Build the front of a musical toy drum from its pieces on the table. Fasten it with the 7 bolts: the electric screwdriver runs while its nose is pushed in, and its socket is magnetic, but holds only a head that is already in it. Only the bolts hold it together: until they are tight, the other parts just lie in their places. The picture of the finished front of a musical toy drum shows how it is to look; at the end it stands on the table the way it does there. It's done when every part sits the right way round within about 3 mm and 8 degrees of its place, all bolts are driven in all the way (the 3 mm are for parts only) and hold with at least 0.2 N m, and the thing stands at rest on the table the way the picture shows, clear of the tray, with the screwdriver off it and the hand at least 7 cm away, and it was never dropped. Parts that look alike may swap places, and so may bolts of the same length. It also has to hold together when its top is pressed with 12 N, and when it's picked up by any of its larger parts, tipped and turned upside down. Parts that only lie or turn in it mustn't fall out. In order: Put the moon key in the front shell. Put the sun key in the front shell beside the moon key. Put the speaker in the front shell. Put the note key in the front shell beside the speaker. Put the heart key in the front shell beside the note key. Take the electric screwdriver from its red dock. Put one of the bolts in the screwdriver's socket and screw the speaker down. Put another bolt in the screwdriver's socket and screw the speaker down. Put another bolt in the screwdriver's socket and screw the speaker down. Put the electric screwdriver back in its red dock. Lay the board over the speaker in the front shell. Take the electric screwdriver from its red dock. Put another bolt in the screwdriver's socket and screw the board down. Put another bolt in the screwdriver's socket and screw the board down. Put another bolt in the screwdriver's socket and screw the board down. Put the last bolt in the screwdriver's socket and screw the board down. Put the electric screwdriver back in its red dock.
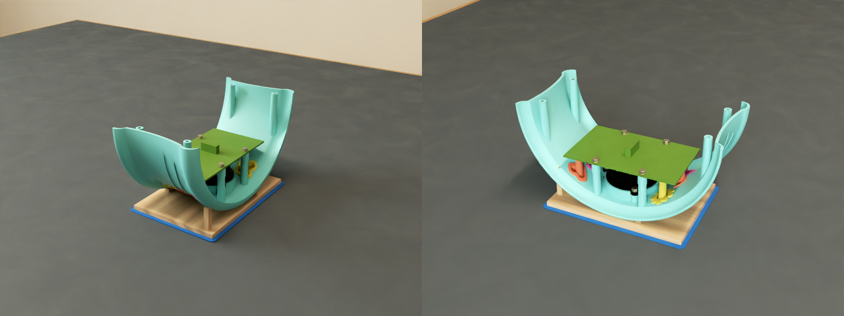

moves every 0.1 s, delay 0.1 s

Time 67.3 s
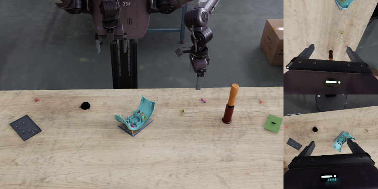C542 R465716563499600499600501501110e391637566 L557725522499600500492500600110e586644590

L501498501
hold
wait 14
R499500501
R499504501 L499503501
R499511501e501512499 L499511501e497509498
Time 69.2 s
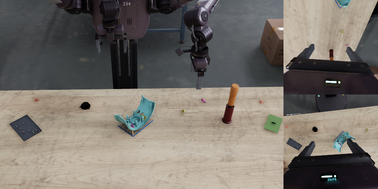C542 R465716563499600499600501501110e391637566 L558725522500600500493500600110e586644590

R499519502e500522500 L499519501e497519499
R499525501e500528501 L499524501e497526499
R499526501e500529501 L499526501e498528499
R499526501e500529502 L499526501e497528499
R499523501e500526503 L499522501e496525500
